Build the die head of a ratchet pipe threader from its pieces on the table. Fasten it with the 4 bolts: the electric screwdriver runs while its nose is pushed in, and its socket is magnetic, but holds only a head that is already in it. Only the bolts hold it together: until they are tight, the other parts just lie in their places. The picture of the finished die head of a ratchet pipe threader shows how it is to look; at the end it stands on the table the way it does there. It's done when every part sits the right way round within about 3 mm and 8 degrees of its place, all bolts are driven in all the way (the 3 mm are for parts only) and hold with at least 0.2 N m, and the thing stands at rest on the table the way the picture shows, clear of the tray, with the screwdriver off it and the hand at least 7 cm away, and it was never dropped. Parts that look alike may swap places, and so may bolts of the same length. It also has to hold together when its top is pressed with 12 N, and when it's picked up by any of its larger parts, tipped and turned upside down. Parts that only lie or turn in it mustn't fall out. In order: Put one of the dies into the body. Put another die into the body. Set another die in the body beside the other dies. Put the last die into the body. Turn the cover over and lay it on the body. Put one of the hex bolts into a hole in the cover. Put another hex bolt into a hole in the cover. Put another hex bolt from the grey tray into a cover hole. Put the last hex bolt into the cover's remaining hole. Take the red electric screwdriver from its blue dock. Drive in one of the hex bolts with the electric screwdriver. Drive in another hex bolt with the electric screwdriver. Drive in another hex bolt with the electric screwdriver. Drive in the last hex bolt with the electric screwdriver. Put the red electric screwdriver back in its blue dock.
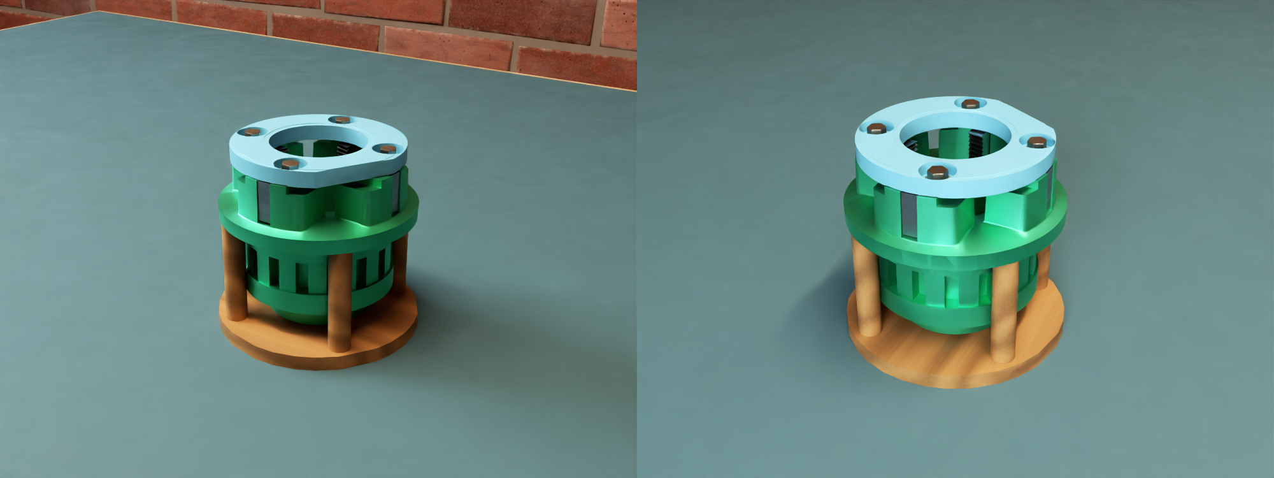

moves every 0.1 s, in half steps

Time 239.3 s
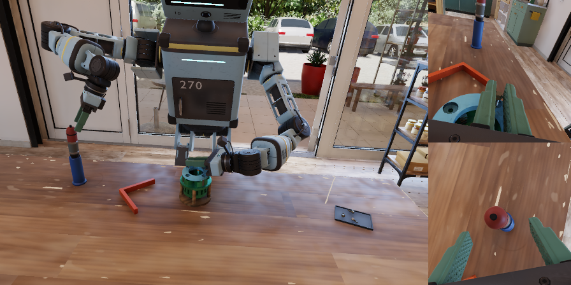C526 R390597469454587480460500592072e356533527 L484621459407522531532502595010e585605501

L500504500500494500500
L500504500502494500500
L500502500500494500500
L500500500500496500500
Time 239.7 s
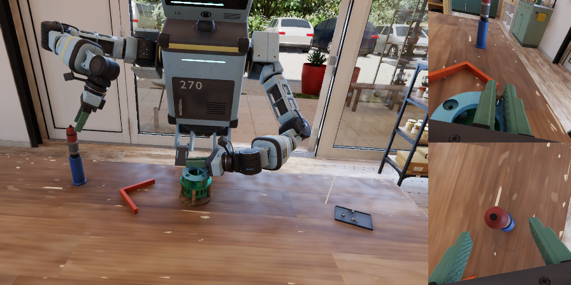C526 R390597469454587480460500592072e356533527 L484622459406522526527502596010e587606503

L500500500500496500500
L500502500500494500500
L500502500500494500500
L500502500500494500500e510498502
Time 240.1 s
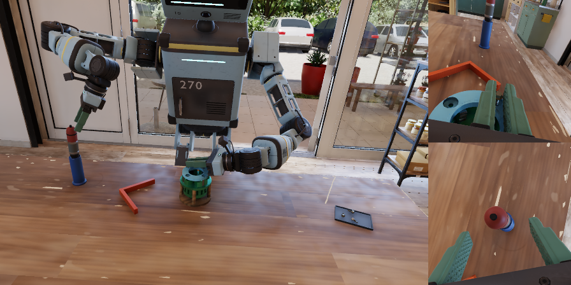C526 R390597469454587480460500592072e356533527 L484622459405522522523502597010e588606504

L500500500500496500500
L500500500500496500500
L500502500500494500500
L500504500500494500500
